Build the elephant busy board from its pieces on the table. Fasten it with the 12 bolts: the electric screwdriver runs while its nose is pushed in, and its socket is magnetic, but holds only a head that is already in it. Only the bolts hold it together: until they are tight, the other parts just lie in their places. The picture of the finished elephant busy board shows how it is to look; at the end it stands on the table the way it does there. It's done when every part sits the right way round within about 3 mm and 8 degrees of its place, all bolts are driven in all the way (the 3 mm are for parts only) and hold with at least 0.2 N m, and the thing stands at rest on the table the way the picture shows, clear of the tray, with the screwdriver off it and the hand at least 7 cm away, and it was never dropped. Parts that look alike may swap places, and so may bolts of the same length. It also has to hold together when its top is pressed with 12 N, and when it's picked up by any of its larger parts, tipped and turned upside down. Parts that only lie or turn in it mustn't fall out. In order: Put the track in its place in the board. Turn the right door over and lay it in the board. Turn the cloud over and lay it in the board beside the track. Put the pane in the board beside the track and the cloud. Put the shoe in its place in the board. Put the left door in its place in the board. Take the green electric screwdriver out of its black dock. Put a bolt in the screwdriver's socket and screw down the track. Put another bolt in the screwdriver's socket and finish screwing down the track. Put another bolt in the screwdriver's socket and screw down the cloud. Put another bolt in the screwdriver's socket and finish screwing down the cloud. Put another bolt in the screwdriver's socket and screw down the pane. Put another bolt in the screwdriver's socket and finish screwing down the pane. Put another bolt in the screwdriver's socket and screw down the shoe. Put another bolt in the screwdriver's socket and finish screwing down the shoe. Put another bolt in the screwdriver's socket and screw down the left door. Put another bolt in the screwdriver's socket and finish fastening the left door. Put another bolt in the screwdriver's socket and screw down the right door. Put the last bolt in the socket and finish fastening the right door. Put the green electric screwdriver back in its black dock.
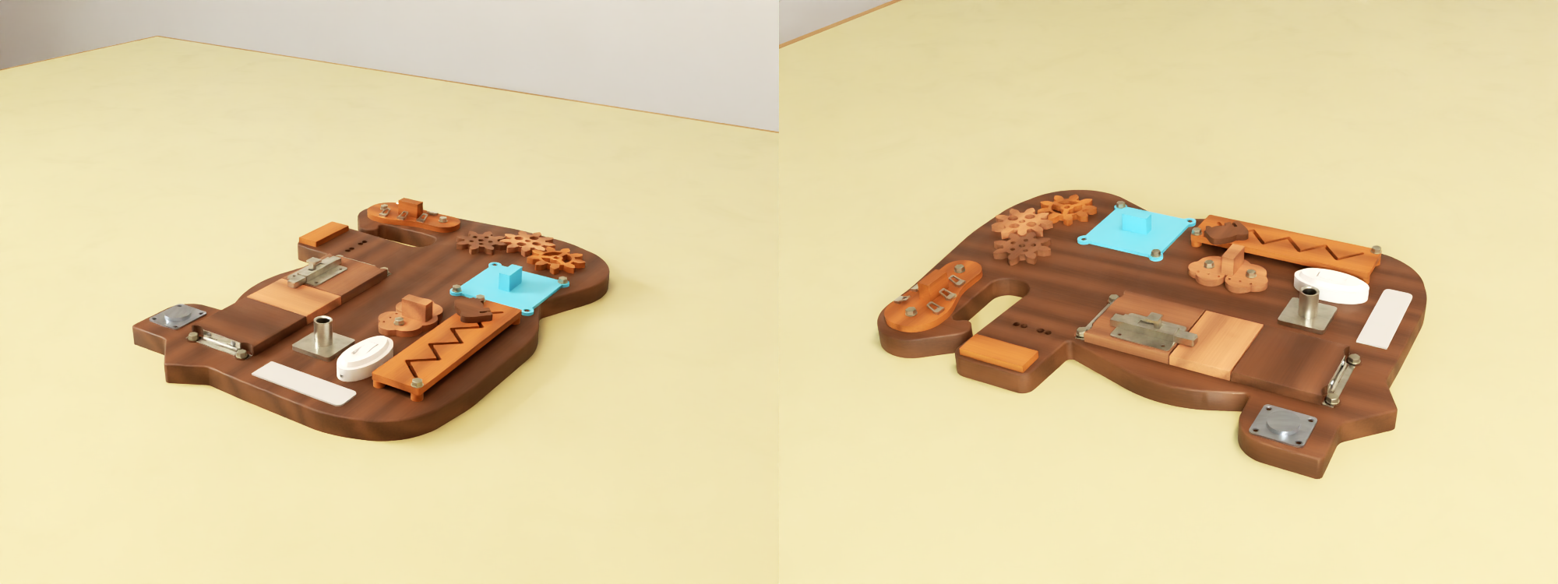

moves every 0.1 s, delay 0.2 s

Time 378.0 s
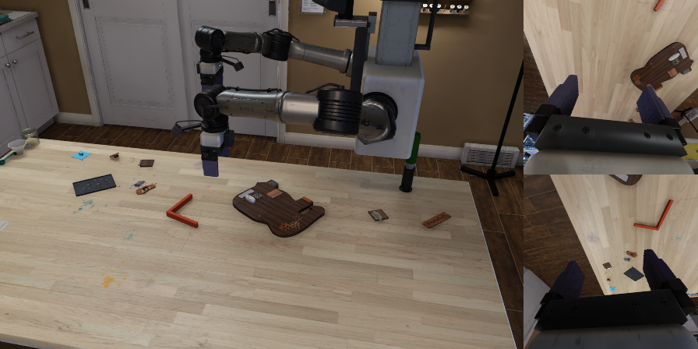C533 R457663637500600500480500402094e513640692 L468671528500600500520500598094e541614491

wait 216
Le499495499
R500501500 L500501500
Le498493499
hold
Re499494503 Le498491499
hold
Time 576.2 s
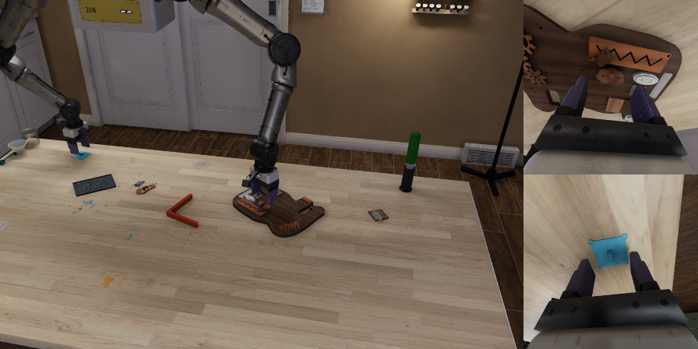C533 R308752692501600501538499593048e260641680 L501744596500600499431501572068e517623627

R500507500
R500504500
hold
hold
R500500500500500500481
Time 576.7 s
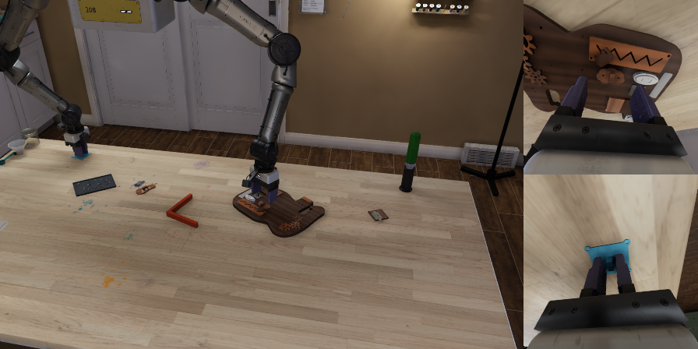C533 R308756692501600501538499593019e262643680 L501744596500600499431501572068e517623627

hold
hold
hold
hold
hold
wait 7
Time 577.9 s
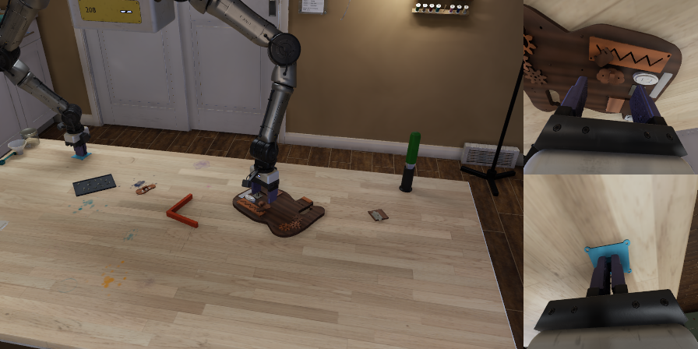C533 R308756692501600501538499593007e262643680 L501744596500600499431501572068e517623627

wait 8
R500497500
R500492499
R500486498
R502481497500501500500
R507480492e491492495
R512481486500502500500
R519487475499504500500
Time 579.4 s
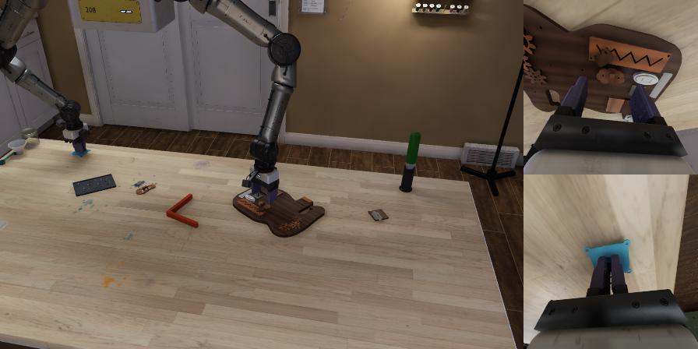C533 R309749691501600501538498592007e258639679 L501744596500600499431501572068e517623627

R525494468500505500500
R529498462500505500500
R530498460500505500500 L501500499
R531498460500505500500e516516477
R533499459500506500500
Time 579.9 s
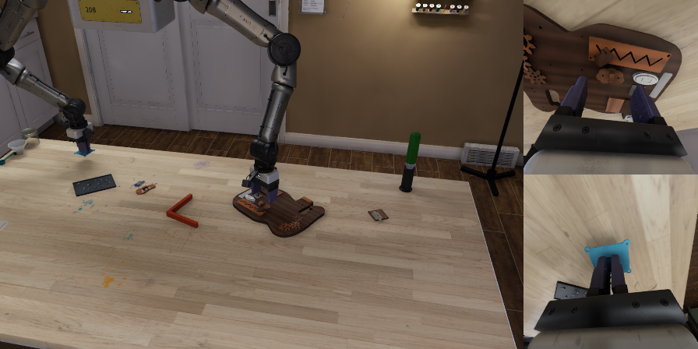C533 R321744676501600501545499589007e261643672 L501744596500600499431501572068e517623627

R533499458500506500500
R533499460500506500500
R532499460500505501500
R530500459500505501500e524514475
R530500459500506500500
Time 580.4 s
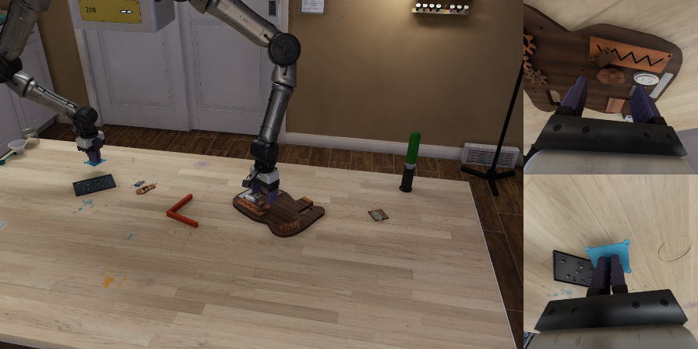C533 R338744655501600501554499584007e272652661 L501744596500600499431501572068e517624627

R529501459499506500500
R531500459499505500500
R532500459500505500500
R532500459500506500500e531508474
R532500460500506500500
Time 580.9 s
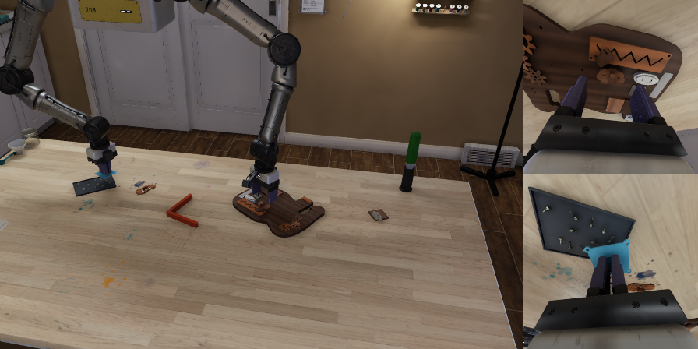C533 R354744633500600500562500578007e287658649 L501744596500600499431501572068e517624627

R531500459500505500500
R530500457500505500500
R527499461499505500500
R524498469499505500500
R518498480500504500500
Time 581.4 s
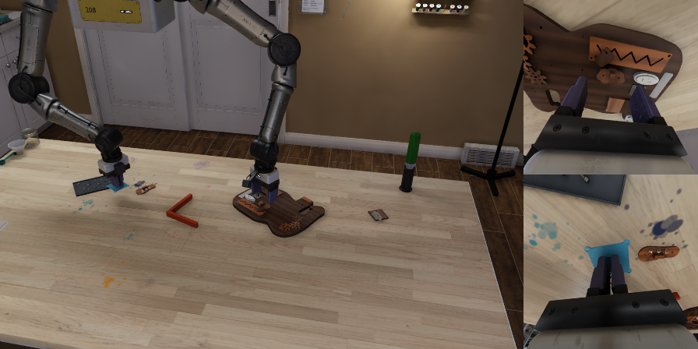C533 R371744611500600500570500571007e304660636 L501744596500600499431501572068e517624627

R512498487
R506499493
hold
hold
hold
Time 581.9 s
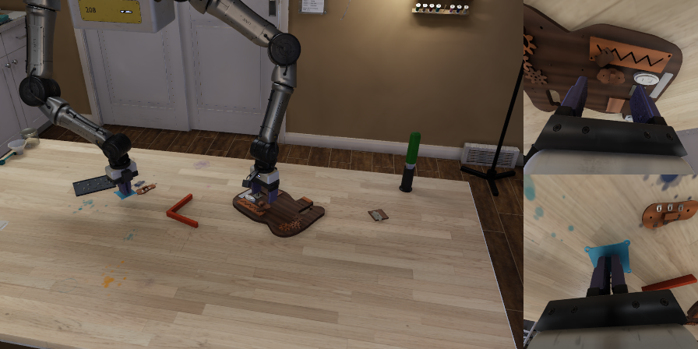C533 R378743603500600500573500568007e311660633 L501744596500600499431501572068e517624627

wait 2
B500501500
B500506500
B500514500
B500523500
B500531501
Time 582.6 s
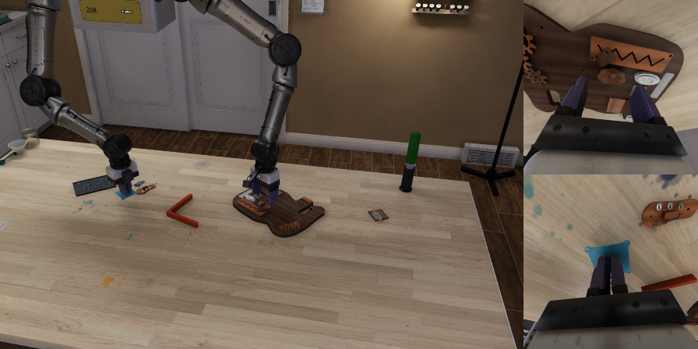C533 R380743602500600500573500568007e314660632 L503744596500600499431501572068e519624626

B500538501
B499545501
R501500499 B499552500
B500558500
B500562501
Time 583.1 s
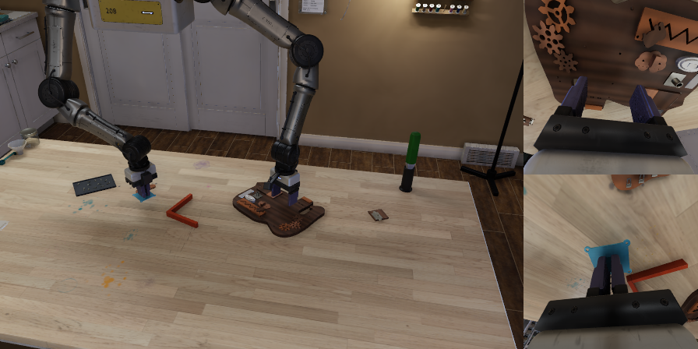C533 R401743598500600500573500569007e334660628 L524744592500600499430501572068e540624622

B499566501
B499569501
B499572501
B499573501
B500573501
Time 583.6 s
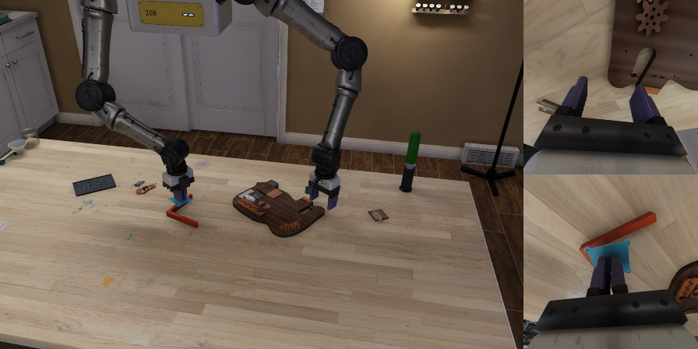C533 R436743591500600500573500569007e369660620 L559744585500600499430501572068e575624616

B500572501
B499570501
B500568501
B500565501
B500560501
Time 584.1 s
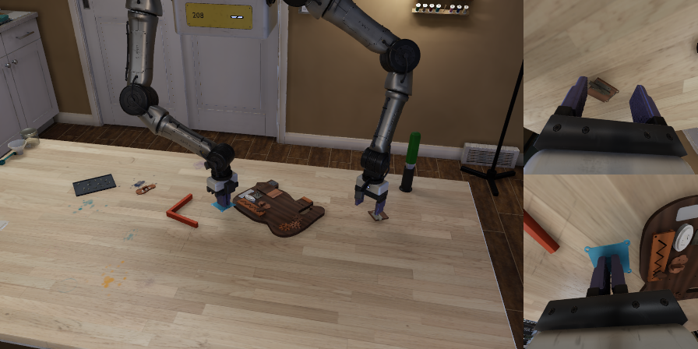C533 R473743583500600500572500569007e406660612 L596744578500600499430501571068e612624609

B500554501
B500548500
B500541500
B500534500
B500526501
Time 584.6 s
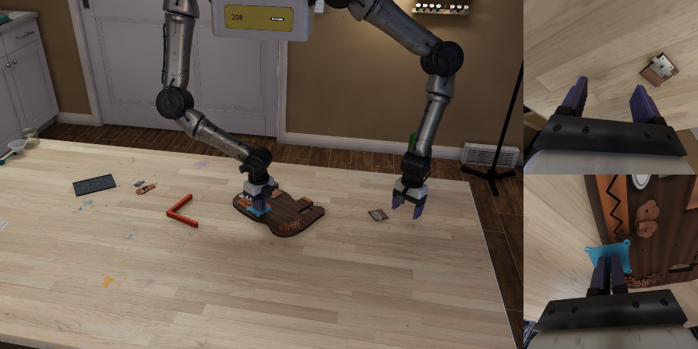C533 R501743577500600500572500569007e433660607 L624744573500600499430501571068e639624603

B500518501
B500510500
hold
hold
hold
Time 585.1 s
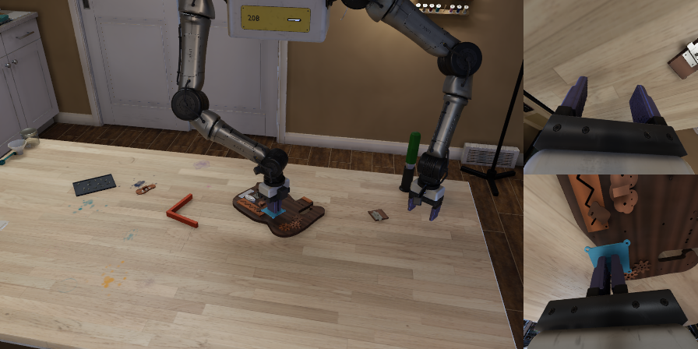C533 R509743576500600500572500569007e442660605 L632744571500600499430501571068e647624602

L500500500
hold
hold
hold
hold
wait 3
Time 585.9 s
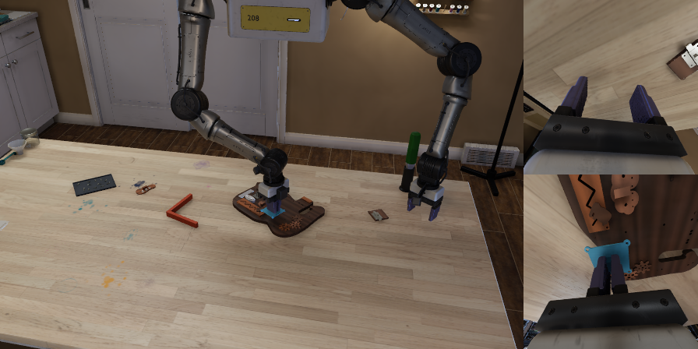C533 R509743576500600500572500569007e442660605 L632744571500600499430501571068e647624602

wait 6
R501504501
R502511502
R503515502499500500500
R502514500
R501511500
R500509500
R500506500
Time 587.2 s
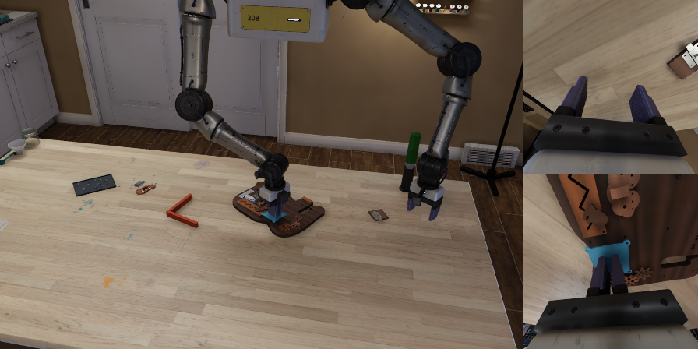C533 R509749576500600499572500569007e446661606 L632744571500600499430501571068e647624602

R500504500
R500504499
R500504500
R500503500
R500503500
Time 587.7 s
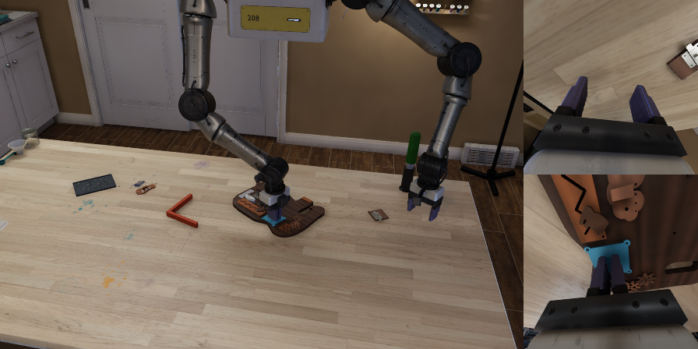C533 R509752576500600499572500569007e448661606 L632744571500600499430501571068e647624602

hold
hold
hold
R500502500
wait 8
R500501500
R501501500500500501515
hold
hold
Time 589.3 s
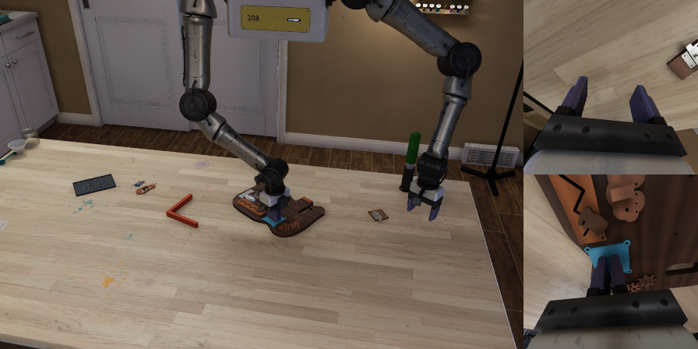C533 R509753576500600499572501569007e448661606 L632744571500600499430501571068e647624602

hold
hold
hold
R500498500
R500495501
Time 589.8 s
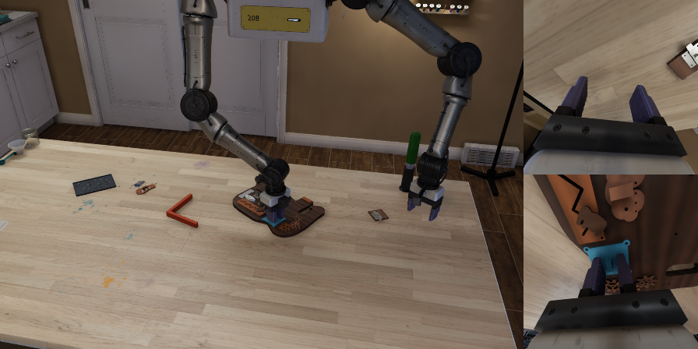C533 R510753576500600499572501569022e449661606 L632744571500600499430501571068e647624602

R499490500
R498486500
R498485500500500500540
R499486500500500500540
R499490500500500500540
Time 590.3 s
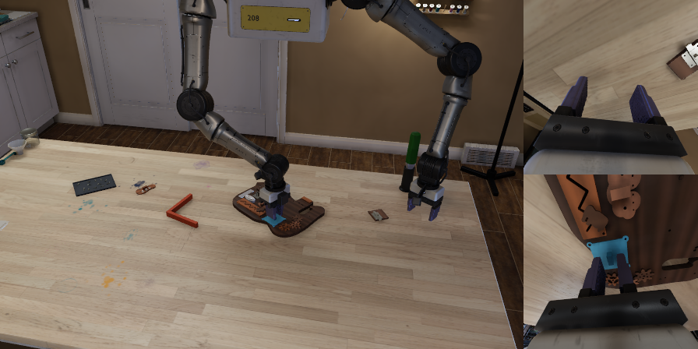C533 R509747577500600499572501569022e445661606 L632744571500600499430501571068e647624602

R500495500500500500540
R501499500500500500540
R500500500500500500536
hold
hold
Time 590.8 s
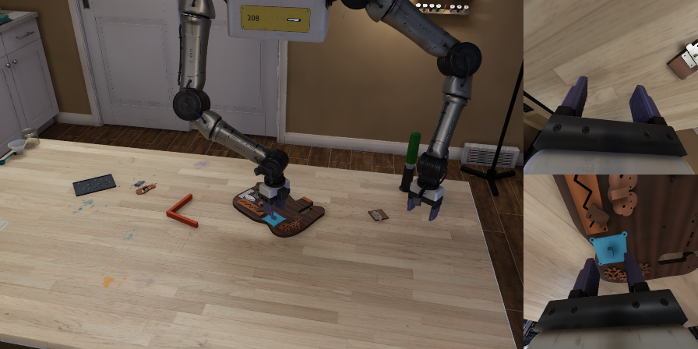C533 R509745576500600499572501569050e443661606 L632744571500600499430501571068e647624602

hold
hold
hold
hold
hold
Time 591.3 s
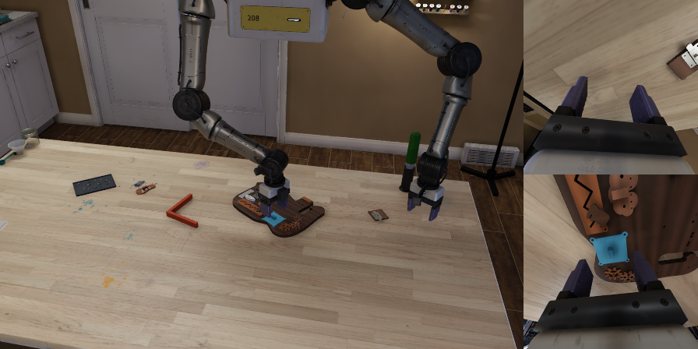C533 R509745576500600499572501569068e443661606 L632744571500600499430501571068e647624602

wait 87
R500499500
R500495500
R499491501500501500500
R495488502500503500500
R488487504500505500500e481498502
R478488507500508500500
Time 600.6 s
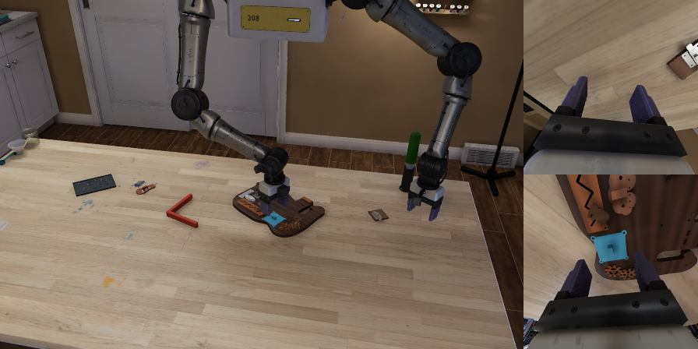C533 R508741577500600499573501568068e440661607 L632744571500600499430501571068e647624602

R468492511500512500500
R459497517501515500500
R454500520501517500500
R451502521500518500500
R452504521500518500500e462490529
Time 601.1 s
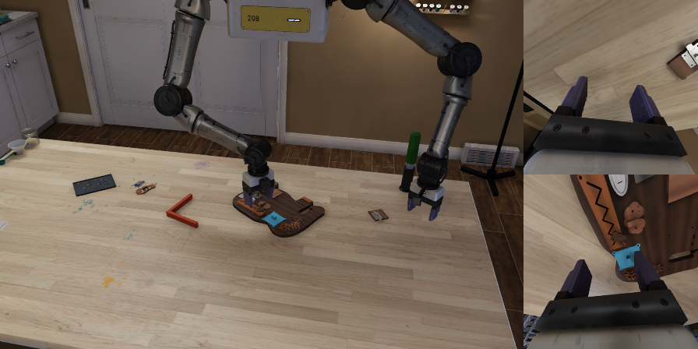C533 R491738583500600500587500550068e423659616 L632744571500600499430501571068e647624602

R453505521500518500500
R454503519500518500500
R454502519500518500500
R454501518500518500500
R453501518500518500500e471481523
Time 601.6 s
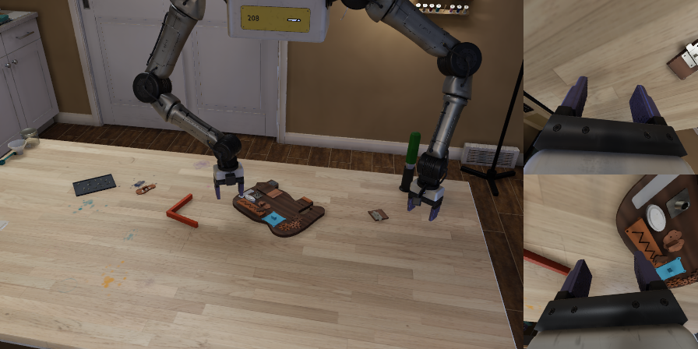C533 R466739594500600500598500518068e405653631 L632744571500600499430501571068e647624602

R453501518500518500500
R453501519500518500500
R454501521500517500500
R453501522500517500500
R453502521500518500500
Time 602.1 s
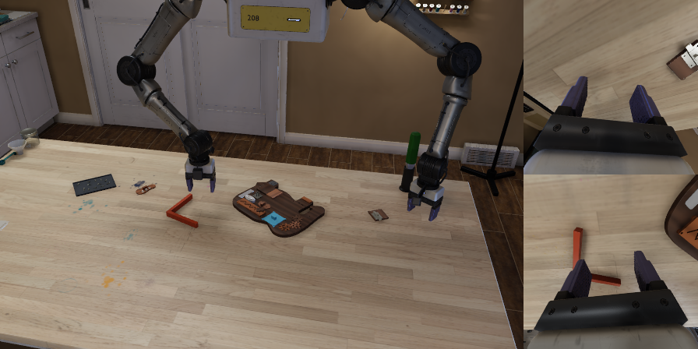C533 R441740604500600500599500486068e391643644 L632744571500600499430501571068e647624602

R453502520500518500500
R453502519500518500500e482477513
R451501518500518500500
R451501517500518500500
R452501518500518500500
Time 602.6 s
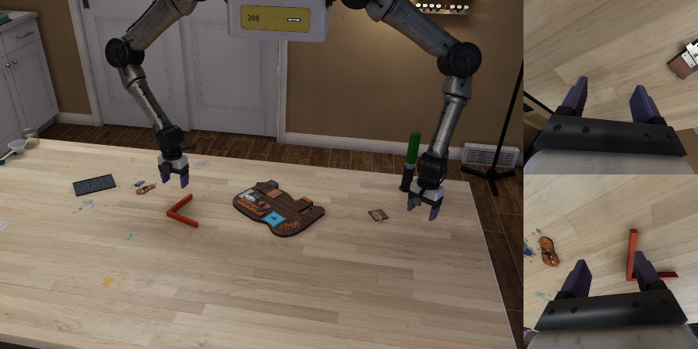C533 R415740614500600500589500454068e381631652 L632744571500600499430501571068e647624602

R454502517500517500500
R456504516500516500500
R461507513500514500500
R471509512500511500500
R482510508500507501500
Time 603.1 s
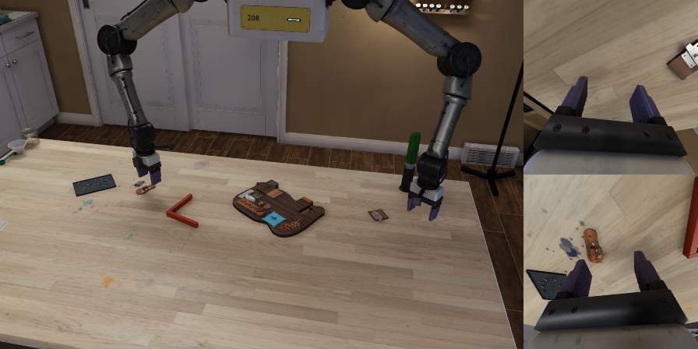C533 R391742623500600500571500429068e376623656 L632744571500600499430501571068e647624602

R492510505
R498508502500501500500
hold
R500501500
hold
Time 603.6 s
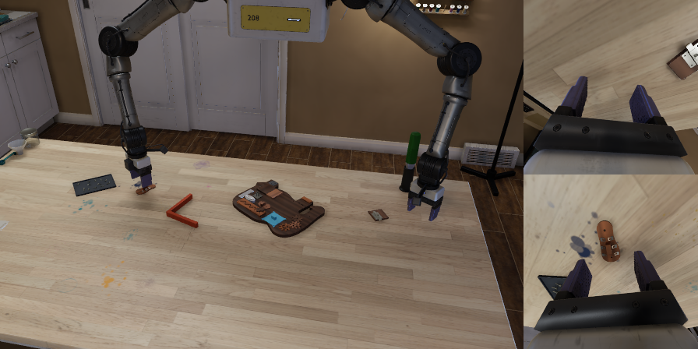C533 R387746625500600500566500425068e378625656 L632744571500600499430501571068e647624602

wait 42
R500502501500500500460
R500506501500501500460
R501512502501503499460
R501516501501503499460
R501516500500503500463
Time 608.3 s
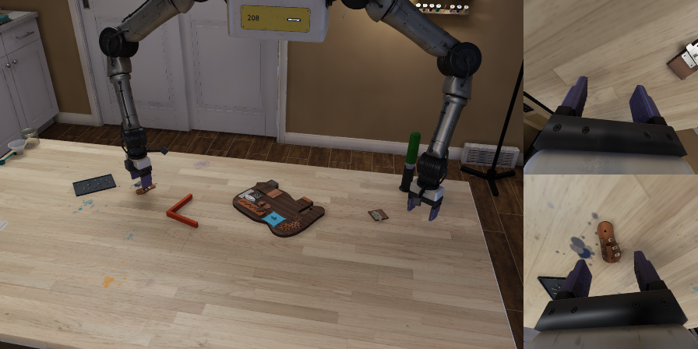C533 R387748626500600500565500424060e379627655 L632744571500600499430501571068e647624602

R501513500
R501508500
hold
hold
R500500501500500500481
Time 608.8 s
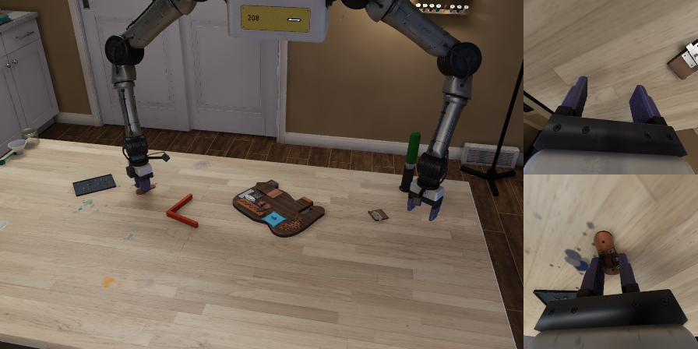C533 R387755626500600500563500422019e382632654 L632744571500600499430501571068e647624602

hold
hold
hold
hold
hold
